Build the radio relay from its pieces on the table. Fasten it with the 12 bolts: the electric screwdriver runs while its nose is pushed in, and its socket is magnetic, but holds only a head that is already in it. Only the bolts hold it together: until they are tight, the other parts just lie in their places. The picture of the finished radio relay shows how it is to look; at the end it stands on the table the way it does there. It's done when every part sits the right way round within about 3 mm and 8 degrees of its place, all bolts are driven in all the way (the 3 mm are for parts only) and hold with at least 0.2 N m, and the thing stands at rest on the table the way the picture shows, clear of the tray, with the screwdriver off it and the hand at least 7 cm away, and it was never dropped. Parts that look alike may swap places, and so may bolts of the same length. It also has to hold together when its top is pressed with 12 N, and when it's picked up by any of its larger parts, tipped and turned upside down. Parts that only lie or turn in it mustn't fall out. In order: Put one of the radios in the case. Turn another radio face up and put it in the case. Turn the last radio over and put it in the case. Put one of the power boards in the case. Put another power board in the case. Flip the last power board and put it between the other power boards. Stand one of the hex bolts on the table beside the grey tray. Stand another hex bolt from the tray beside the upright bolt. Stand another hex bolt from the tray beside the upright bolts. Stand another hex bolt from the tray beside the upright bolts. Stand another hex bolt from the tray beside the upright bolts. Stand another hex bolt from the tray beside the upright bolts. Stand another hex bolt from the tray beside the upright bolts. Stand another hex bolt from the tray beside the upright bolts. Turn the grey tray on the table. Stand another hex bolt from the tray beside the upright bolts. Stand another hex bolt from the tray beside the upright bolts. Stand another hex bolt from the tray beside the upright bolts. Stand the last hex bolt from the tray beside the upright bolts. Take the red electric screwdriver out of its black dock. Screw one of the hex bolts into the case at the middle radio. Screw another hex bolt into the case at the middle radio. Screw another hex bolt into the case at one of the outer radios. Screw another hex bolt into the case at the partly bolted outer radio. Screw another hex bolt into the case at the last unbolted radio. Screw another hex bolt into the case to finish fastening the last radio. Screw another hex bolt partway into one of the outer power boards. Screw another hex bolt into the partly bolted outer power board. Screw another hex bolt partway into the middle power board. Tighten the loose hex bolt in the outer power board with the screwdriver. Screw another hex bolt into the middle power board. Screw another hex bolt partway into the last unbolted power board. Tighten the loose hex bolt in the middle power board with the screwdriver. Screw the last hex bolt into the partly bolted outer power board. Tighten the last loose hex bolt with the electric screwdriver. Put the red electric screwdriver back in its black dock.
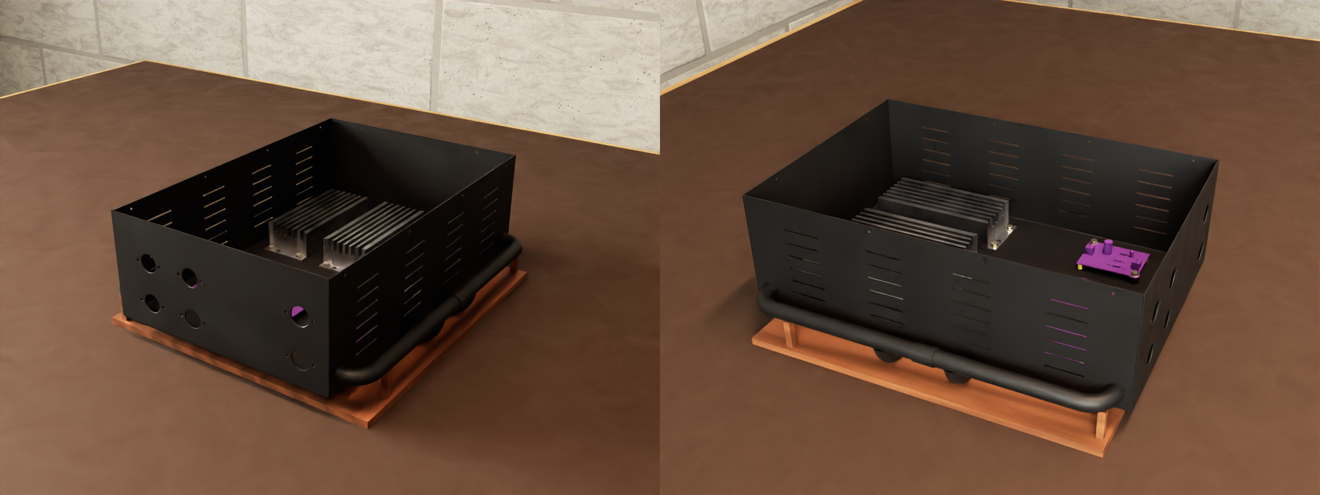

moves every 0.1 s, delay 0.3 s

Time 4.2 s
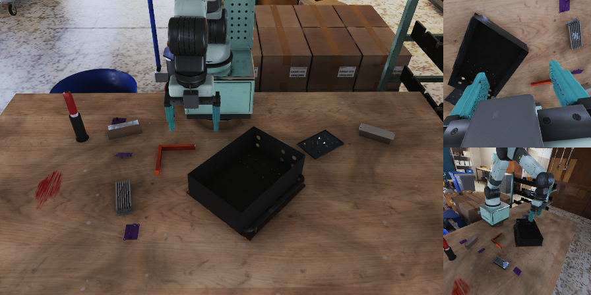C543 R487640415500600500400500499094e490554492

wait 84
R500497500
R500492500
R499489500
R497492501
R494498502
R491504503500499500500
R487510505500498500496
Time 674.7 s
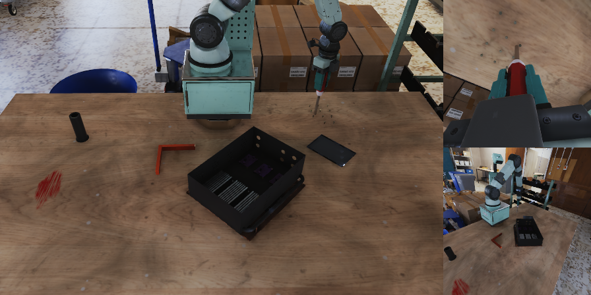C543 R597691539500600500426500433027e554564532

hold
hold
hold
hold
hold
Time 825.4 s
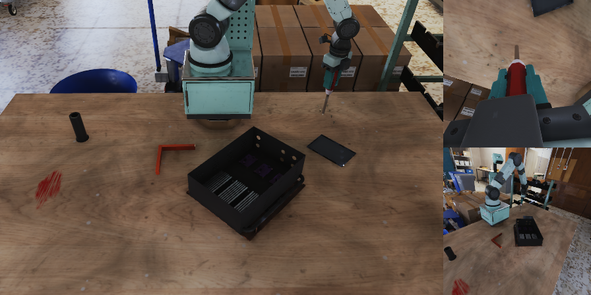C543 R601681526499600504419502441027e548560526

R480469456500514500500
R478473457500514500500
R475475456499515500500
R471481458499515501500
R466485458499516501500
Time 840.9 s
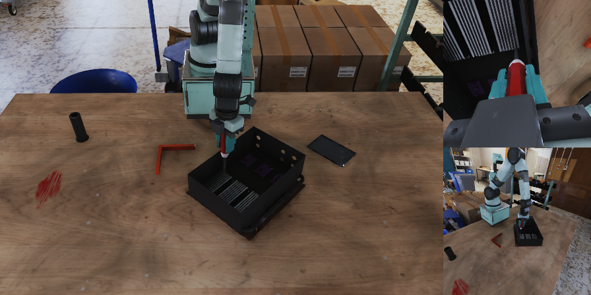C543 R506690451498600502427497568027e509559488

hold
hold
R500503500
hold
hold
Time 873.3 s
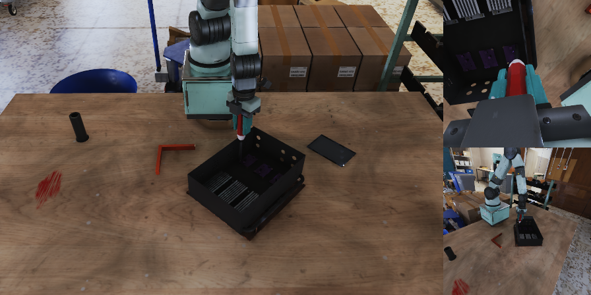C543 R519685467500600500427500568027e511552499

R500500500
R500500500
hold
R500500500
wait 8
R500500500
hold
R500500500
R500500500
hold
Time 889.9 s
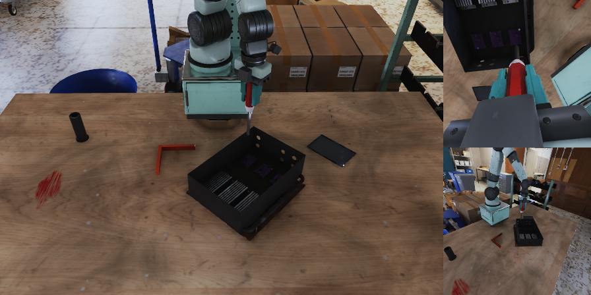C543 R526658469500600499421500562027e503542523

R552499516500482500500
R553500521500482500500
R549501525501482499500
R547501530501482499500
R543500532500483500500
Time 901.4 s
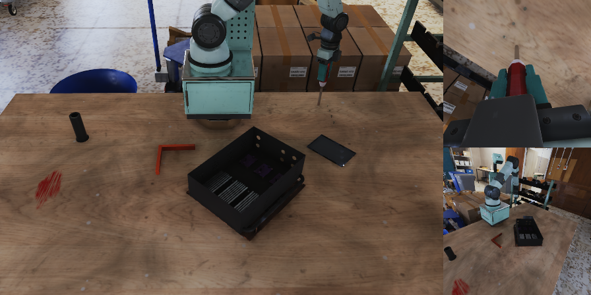C543 R604693557502600497438499421027e558567542

R500501499500483500500
R500500499500483500500
R500500500500489500500
hold
hold
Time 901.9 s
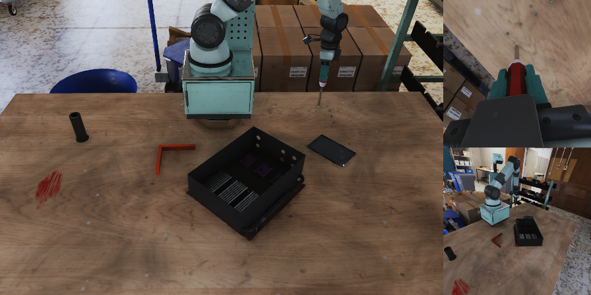C543 R604693557502600498466499406027e559568538

hold
Re499499504
hold
hold
hold
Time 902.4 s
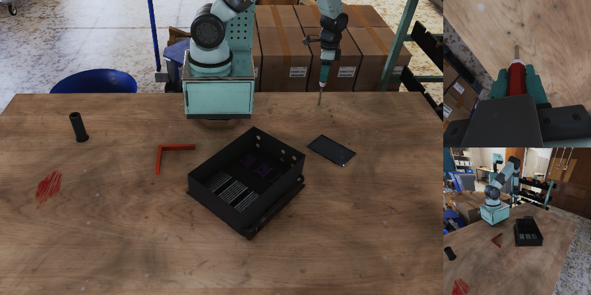C543 R604693557502600498472499404027e559568537

hold
hold
hold
hold
hold
hold
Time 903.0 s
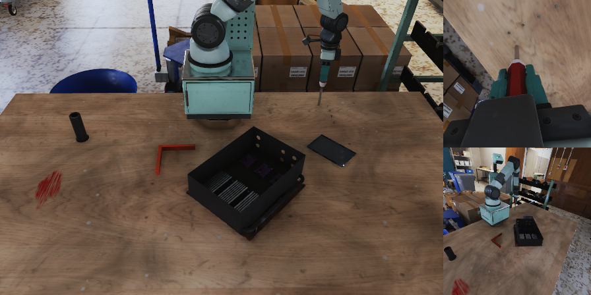C543 R604693557502600498472499404027e559568538

hold
hold
hold
hold
hold
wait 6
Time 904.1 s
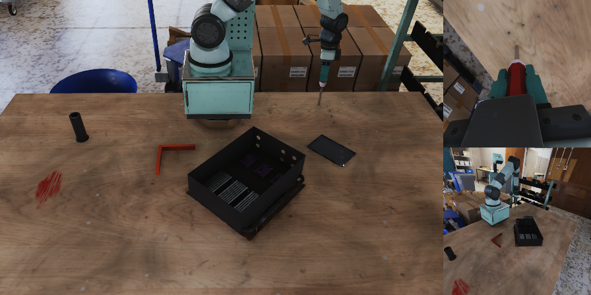C543 R604693557502600498472499404027e559568538

hold
hold
hold
hold
hold
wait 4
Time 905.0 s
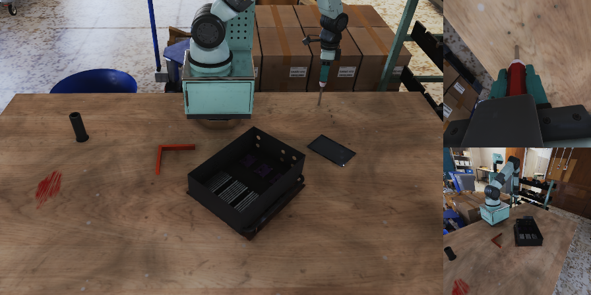C543 R604693557502600498472499404027e559568538

hold
hold
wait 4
R499496499
R499488498500501500500
R499482495500503500500
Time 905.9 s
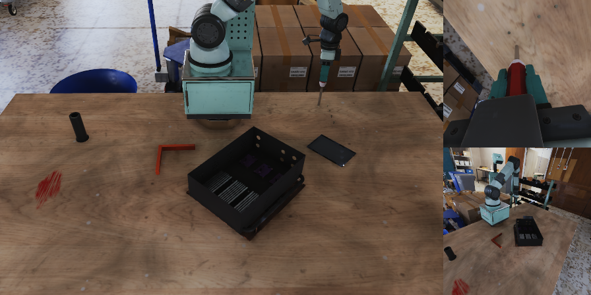C543 R604693557502600498472499404027e559568538

R498479489500505500500
R495479482500508500500
R493477476500512500500
R491474469500515500500e477484479
R490471464500517500500
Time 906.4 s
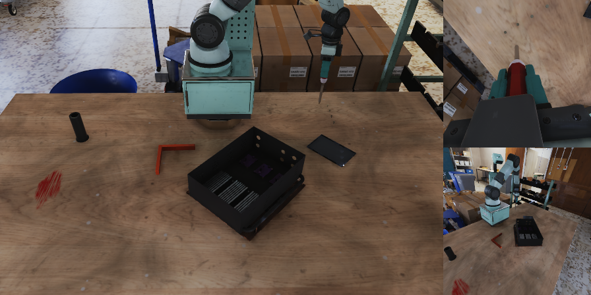C543 R603686554502600498467499406027e555564537

R489469459500519500500e471483478
R489467459500520500500
R488467457500520501500
R487469457501520501500
R485473457501520500500
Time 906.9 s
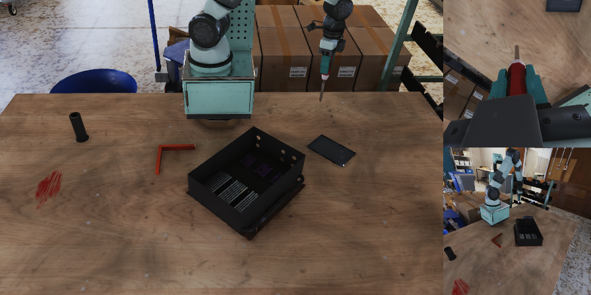C543 R598672537502600497441499419027e542556528

R484478460500520500500
R482484463499520500500
R480490464500520500500
R477494466500520500500
R475497468500520500500
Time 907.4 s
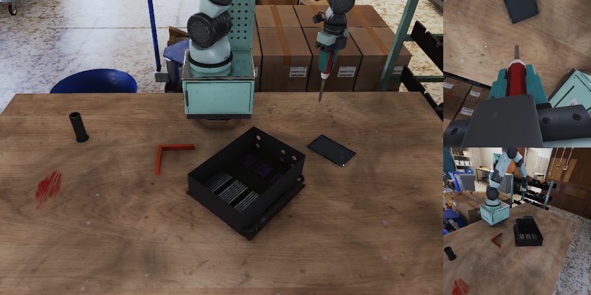C543 R590658515501600498417499445027e528548524

R474498469500520500500
R473499467500520500500
R475499469500520501500
R474500470500520501500
R472500472500520500500
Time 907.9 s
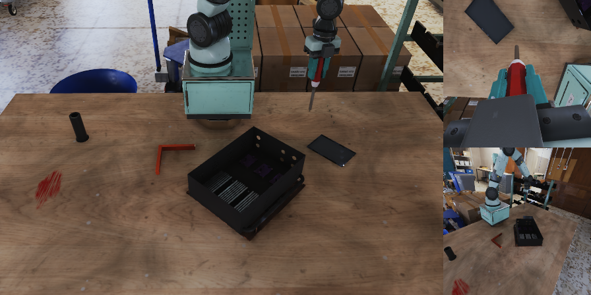C543 R578656498500600498403500478027e519546523

R472500474500520500500
R471500477500520500500
R468500480500520500500
R467499482500520500500
R467499482500521500500
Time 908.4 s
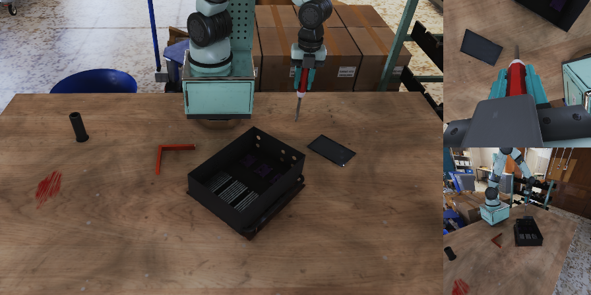C543 R564656484499600499401499513027e514545521

R468499483500520500500
R470499484500519500500
R473501486500516500500
R476505488500514500500
R479511489500512500500
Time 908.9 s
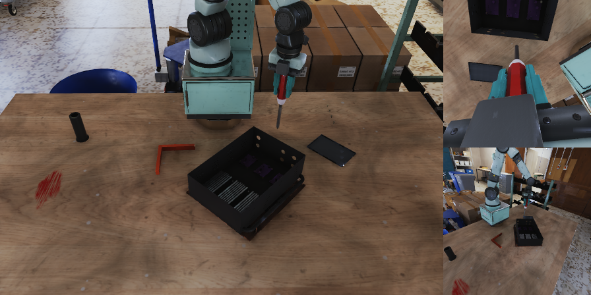C543 R548656475500600499412500547027e509543522

R482520491500511500500
R487529493500508500500
R493534495500504500500
R497537497
R498537499500501500500
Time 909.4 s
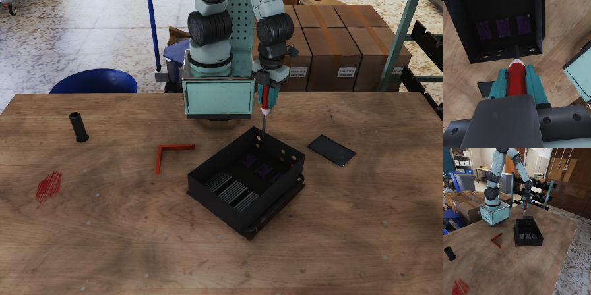C543 R536663469500600500425500566027e507544518

R499532500
R500525501500500500500
R501517500
hold
R500501500
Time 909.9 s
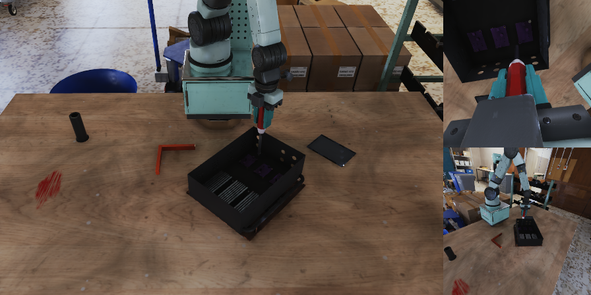C543 R535681468500600500427500568027e515550505

hold
hold
hold
hold
hold
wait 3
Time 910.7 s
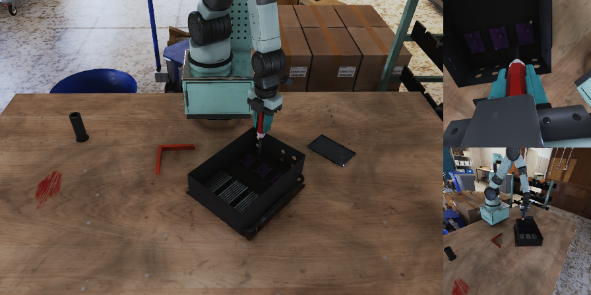C543 R535684468500600500427500568027e517552501

hold
hold
hold
hold
hold
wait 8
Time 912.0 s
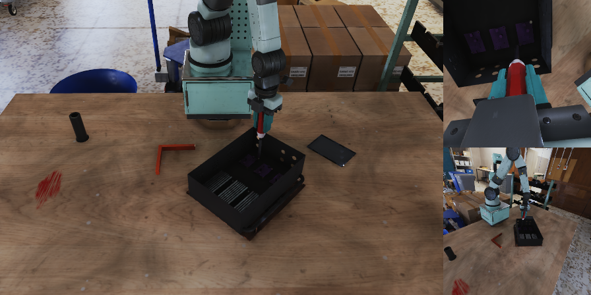C543 R535684468500600500427500568027e517552501

hold
hold
hold
hold
hold
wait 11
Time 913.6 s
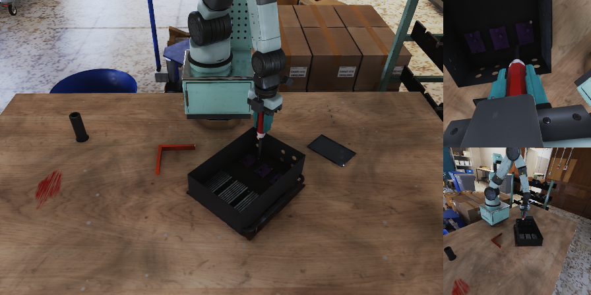C543 R535684468500600500427500568027e517552501

hold
hold
hold
hold
hold
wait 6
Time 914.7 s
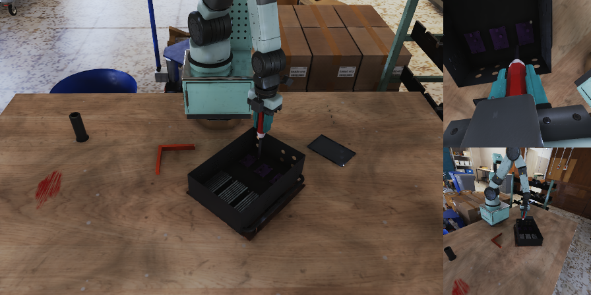C543 R535684468500600500427500568027e517552501

hold
hold
hold
hold
hold
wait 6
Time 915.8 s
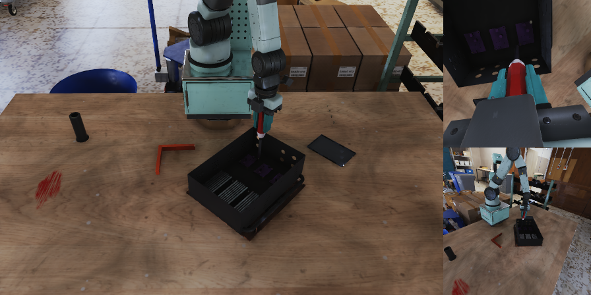C543 R535684468500600500427500568027e517552501

hold
R499500501
R498501503
R497502504
R496502504
R497501503
